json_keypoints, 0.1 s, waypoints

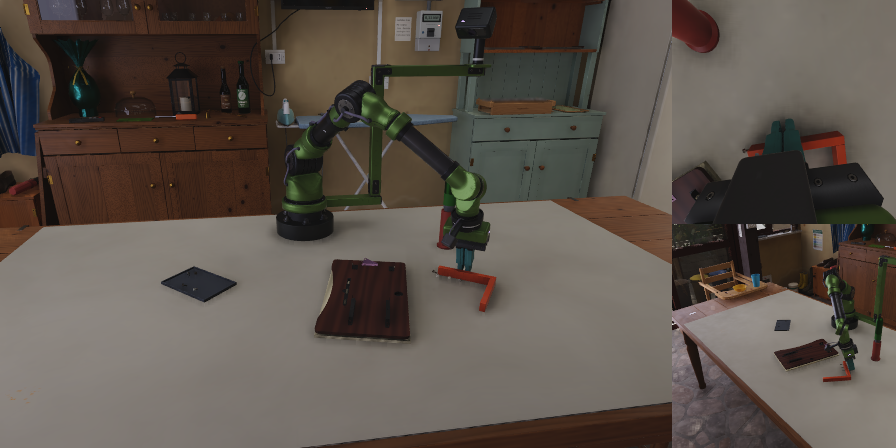R 343 353 21, -19 15 -97, 59 81 1, 6. Camera 1257 -93 507, -92 14 -36, 15 99 0
{"arm": {"points": [365.7, 335.0, 137.7, 334.8, 342.0, 21.2, 350.5, 363.3, 21.3]}}

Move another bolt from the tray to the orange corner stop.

{"arm": {"points": [366.3, 334.0, 131.6, 333.1, 338.4, 15.0, 353.7, 366.1, 15.3]}}
